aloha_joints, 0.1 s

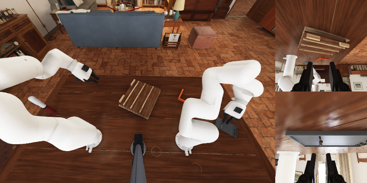R joints -10 50 -54 108 13 86 139, 201 -666 53, -63 43 -64, -56 -83 0, 17. L joints 24 -20 -42 134 26 74 65, 414 328 250, 0 -64 -77, 100 0 0, 30. Camera -87 2 799, 59 2 -81, 3 -100 0
[0.416, -0.346, -0.734, 2.340, 0.455, 1.299, 1.129, 0.33, -0.170, 0.871, -0.943, 1.879, 0.224, 1.503, 2.435, 0.19]

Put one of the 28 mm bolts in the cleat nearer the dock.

[0.416, -0.346, -0.734, 2.340, 0.455, 1.299, 1.129, 0.33, -0.157, 0.866, -0.944, 1.919, 0.222, 1.469, 2.429, 0.19]
